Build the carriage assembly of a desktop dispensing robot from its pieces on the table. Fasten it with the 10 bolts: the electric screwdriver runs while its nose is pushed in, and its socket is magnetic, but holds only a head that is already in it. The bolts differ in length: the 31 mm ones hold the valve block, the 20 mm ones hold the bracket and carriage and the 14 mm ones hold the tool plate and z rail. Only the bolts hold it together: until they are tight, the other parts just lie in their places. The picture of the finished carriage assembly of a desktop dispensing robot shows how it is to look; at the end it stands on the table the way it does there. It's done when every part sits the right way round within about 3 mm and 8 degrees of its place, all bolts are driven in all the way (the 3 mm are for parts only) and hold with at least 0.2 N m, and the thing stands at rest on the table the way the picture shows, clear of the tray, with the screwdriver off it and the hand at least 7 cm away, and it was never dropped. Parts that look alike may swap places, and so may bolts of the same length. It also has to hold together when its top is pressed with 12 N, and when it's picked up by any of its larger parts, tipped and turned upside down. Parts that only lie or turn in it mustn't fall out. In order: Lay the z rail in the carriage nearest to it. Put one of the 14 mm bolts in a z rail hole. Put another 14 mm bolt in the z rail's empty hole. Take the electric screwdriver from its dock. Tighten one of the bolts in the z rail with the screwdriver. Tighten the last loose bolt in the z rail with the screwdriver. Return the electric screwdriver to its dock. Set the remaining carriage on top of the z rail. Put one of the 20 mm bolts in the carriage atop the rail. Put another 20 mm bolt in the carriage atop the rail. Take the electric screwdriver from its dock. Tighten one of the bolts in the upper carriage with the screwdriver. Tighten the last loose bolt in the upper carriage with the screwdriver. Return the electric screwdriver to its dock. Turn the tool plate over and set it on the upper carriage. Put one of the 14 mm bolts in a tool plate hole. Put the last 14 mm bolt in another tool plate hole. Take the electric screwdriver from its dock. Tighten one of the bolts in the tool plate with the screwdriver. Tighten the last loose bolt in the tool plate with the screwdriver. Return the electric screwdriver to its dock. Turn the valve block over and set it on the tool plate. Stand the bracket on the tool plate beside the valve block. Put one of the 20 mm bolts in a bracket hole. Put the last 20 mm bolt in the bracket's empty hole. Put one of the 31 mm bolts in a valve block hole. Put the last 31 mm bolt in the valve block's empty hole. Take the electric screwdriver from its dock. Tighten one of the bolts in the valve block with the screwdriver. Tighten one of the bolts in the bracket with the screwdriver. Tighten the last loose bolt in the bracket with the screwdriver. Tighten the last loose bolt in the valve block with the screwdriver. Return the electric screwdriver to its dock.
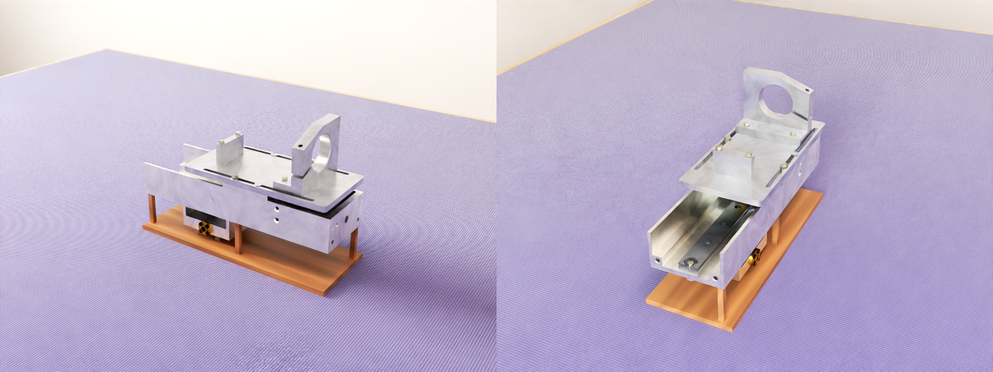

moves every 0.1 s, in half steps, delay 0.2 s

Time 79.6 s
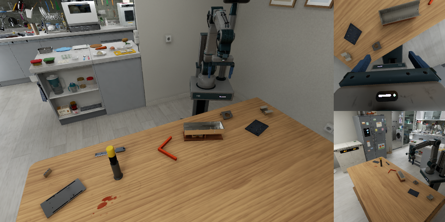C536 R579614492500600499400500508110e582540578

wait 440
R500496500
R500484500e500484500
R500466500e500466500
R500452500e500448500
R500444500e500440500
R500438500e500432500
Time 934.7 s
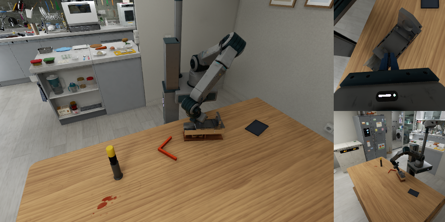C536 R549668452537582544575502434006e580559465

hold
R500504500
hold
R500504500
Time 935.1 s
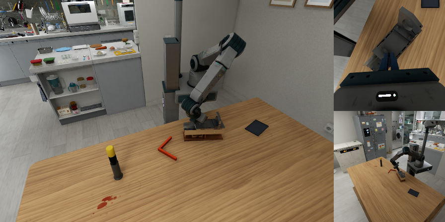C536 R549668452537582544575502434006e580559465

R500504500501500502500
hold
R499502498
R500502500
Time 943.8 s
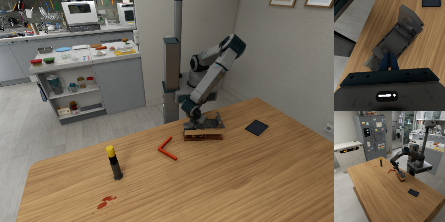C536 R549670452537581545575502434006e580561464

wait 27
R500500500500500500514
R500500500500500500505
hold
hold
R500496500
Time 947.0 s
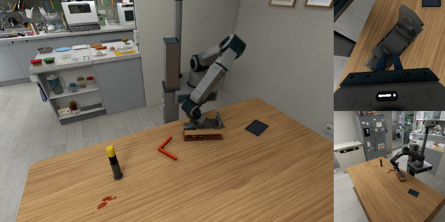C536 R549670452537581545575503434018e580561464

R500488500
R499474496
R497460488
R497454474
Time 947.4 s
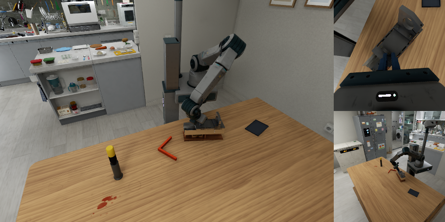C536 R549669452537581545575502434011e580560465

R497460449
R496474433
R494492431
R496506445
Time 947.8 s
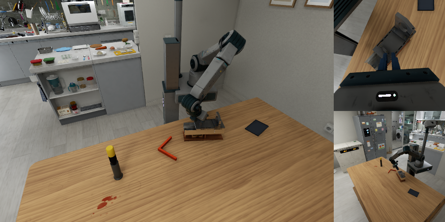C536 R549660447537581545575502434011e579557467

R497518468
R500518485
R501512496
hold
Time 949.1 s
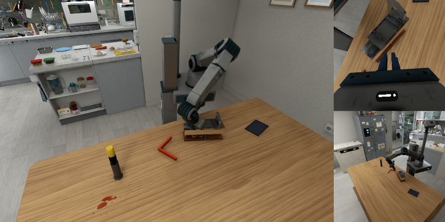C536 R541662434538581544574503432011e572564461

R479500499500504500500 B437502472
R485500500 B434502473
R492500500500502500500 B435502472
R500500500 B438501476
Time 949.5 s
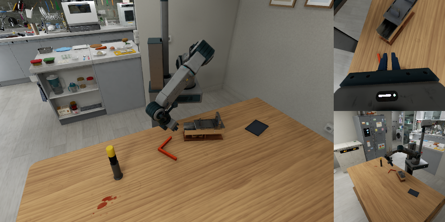C536 R505662433542581540566502425011e542564456

R506500500 B445501478
R511500501500498500500 B456501482
R513498501 B469501486
R519498501500496500500 B483500494
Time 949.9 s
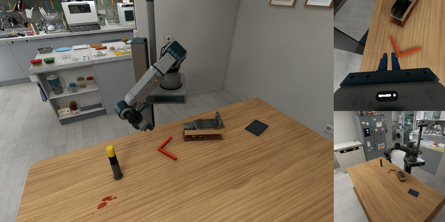C536 R476662433545581537561502421011e510565454

R523500500500494500500
R522500498501494502500
R514500498
R506500498500498500500
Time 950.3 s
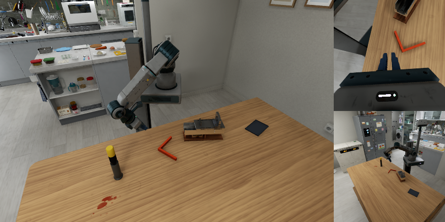C536 R469662434545581537562502421011e501564455

hold
R500500500500500500500
hold
hold
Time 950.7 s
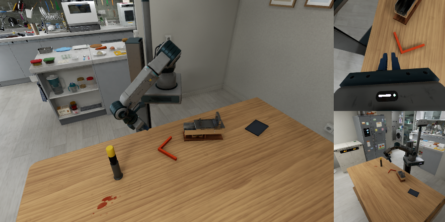C536 R470662433544581538563502422011e503564455

hold
hold
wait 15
R500492500498500501500
R499480498496502501500
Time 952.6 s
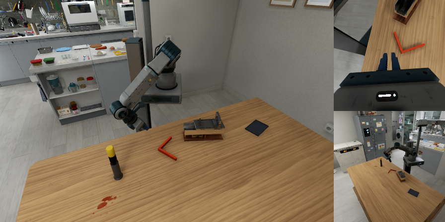C536 R470662434544581538562502422011e503564455

R496470493485506504500
R490468484469512506500
R481470474453518511500
R477472467443526513540
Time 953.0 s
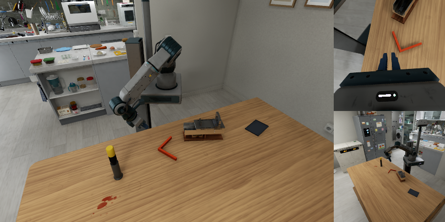C536 R469658432544585531560498420011e503560457

R476476463440534516540
R476480465442538516535
R475482467446542515500
R473484468447546512500
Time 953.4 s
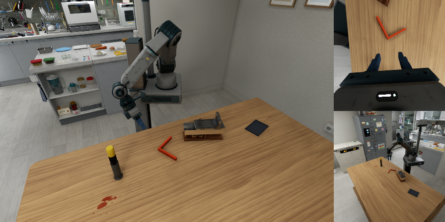C536 R465653426537592487545471416057e503545468

R475484469451552511500
R477486469455556510500
R479488468458558507500e525494510
R479490468462560504500
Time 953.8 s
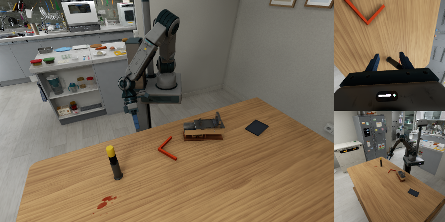C536 R459649419517583446521444420057e502535478

R477490467467564501500
R479488468471566500500
R479488468474568495500
R481490468477568492500
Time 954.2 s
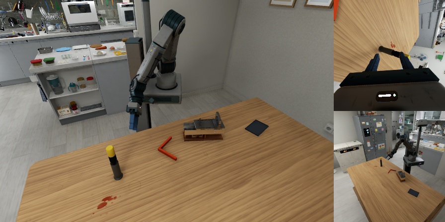C536 R455648414491568428494427432057e509536478

R478490465482568488500
R479488466487568483500
R479488466490568478500
R479488466493566475500
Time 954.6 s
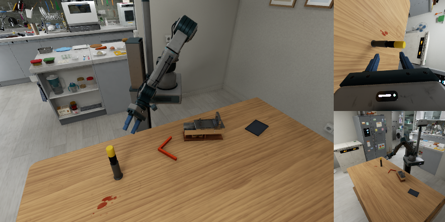C536 R450646408457559432458420457057e523542476

R480488464499564471500
R480488464501562467500
R478488465506560461500
R476492465509556456500
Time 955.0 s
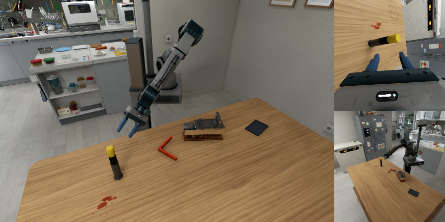C536 R447643401442567453430430486057e530546474

R474492466510550454500
R474490466512546451500
R472492464515542446500
R471498460515538442500
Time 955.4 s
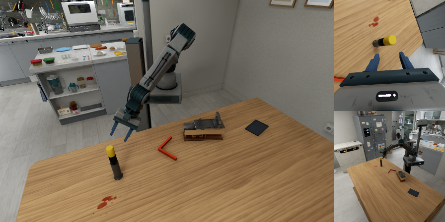C536 R442641394453585478412455514057e520549468

R469504463514530444500
R473508468512522451500
R480514480509514464500
R489520490504506478500
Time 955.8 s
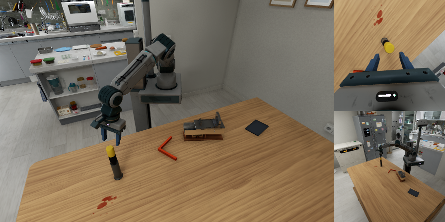C536 R437641386485599496407488534057e496557459

R497518497501502489500
hold
hold
hold
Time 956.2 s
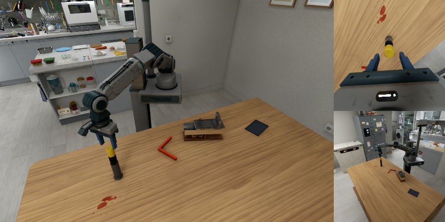C536 R435644384499600499408500538057e483566455

R500500500
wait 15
R500502500
R500508500
R502514499
R504524501499500498500
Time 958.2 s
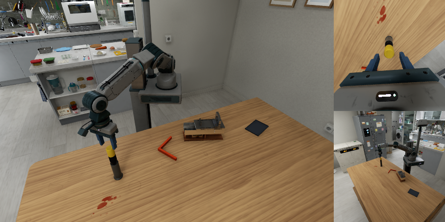C536 R434644384499600499408500538057e483566455

R505534503
R502544501
R502550501
R502554501
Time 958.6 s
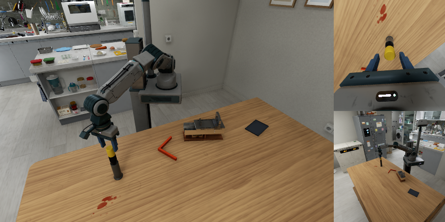C536 R435649384500600499408500538057e483568454

R501550502
R499536502
R498522501
hold
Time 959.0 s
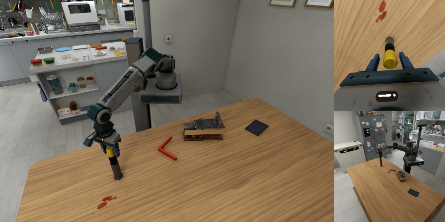C536 R435659384500600499407500538057e483572452

R499504498
R500502500499500498460
R500502500499500498460
R498500501500500500460
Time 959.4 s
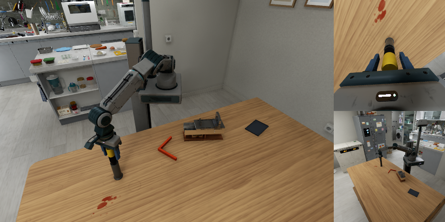C536 R435662384500600499408500538057e482573452

R500500500500500500490
R500500500500500500490
R500500500500500500490
hold
hold
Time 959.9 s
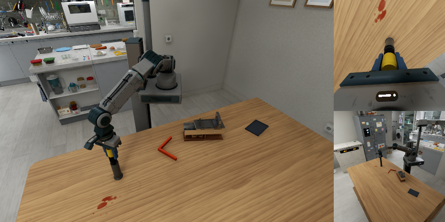C536 R435662384501600499408501538034e482574452

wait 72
R500494500
R500482500
R500462500
R500436500
R500416500
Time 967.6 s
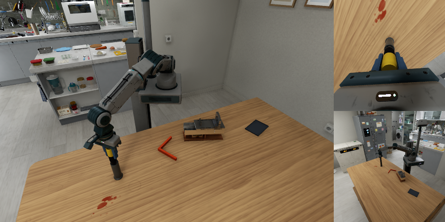C536 R435661384501600499408501538034e482573452

R498402501
R501394502
R503390503e507466517
R520402511500496500500
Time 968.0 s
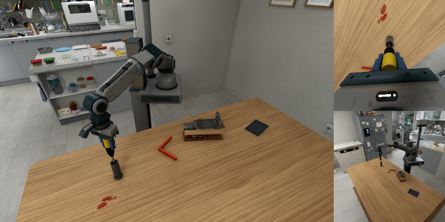C536 R435644384501600499407501538034e482567455

R551430530500490500500
R577456548500486500500
R590468559500482500500
R589476561500480500500
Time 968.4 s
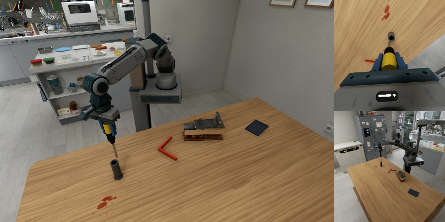C536 R439628387501600499406501535034e487557460

R588484559500478500500
R588490559502478499500
R589490561502476499500
R588490563500476500500
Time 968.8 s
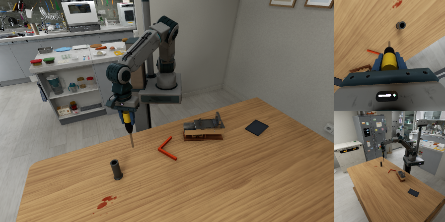C536 R460623400501600498402501520034e500541472

R589490567500474500500
R589492567500474500500
R586492566502474499500
R586490564502474499500
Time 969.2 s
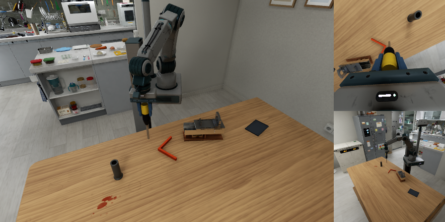C536 R478621413501600498400501503034e508530486

R589488561500472500500
R591488560500472500500
R591490560500474500500
R591492560500474500500
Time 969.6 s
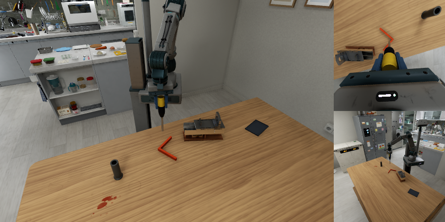C536 R496620426500600498401500483034e512522501

R591492560502474499500
R591492560502474499500
R587492561500476500500
R586494564500476500500
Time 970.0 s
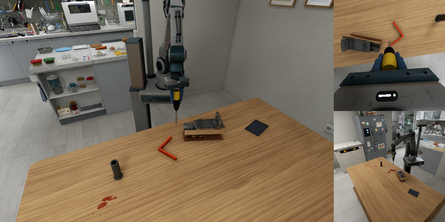C536 R514618438501600499406500466034e511518514

R586494564500476500500
R587496561502478499500
R587496561502480499500
R581502561500482500500
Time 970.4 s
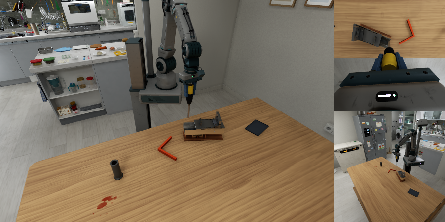C536 R532618451500600499413500450034e509515523

R570508554500484500500
R554518537500490500500
R532526518502494499500
R514524505
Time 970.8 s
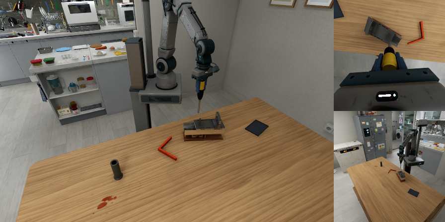C536 R547619462500600499420499440034e509515527

R504512499
hold
hold
hold
